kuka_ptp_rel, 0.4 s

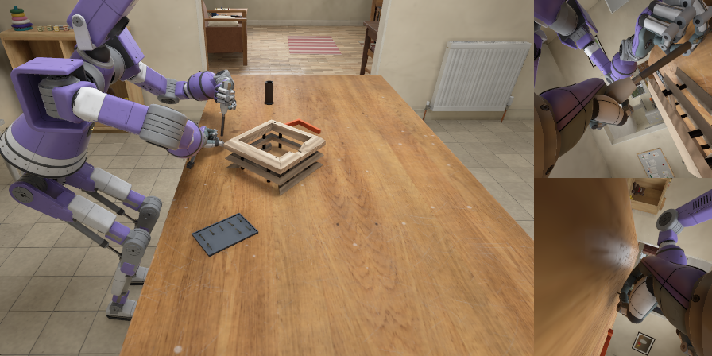R joints 122 28 -128 118 137 28 -135, 463 97 12, 80 46 -39, -52 86 -4, 0, tips 18 40 106, 19 52 108, 6 44 67, -10 41 59. L joints 59 44 -21 107 130 -54 -148, 528 79 175, 71 -70 -5, 69 71 -16, 0, tips 36 -65 102, 20 -37 69, 5 -36 69, -9 -32 64. Torso joints 296. Base. Camera 604 -1086 638, 2 83 -56, 100 -2 1

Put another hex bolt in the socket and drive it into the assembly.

R: SET_middle({middle_x 0.1, middle_y 1.1, middle_z -2.6})
R: SET_ring({ring_x 0.0, ring_y 1.4, ring_z -2.5})
L: SET_thumb({thumb_x -0.9, thumb_y 1.6, thumb_z 0.4})
L: SET_middle({middle_x 1.4, middle_y 0.1, middle_z -0.1})
